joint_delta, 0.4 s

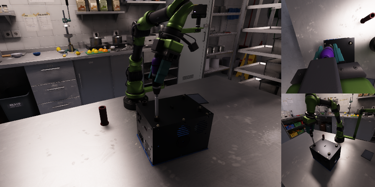R joints 8 24 7 59 -66 118 48, 454 -112 350, 0 -38 -92, -100 4 -1, 34. Camera 886 -369 524, -83 38 -42, 43 90 -3

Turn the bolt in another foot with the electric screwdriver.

R501498502509505490510466
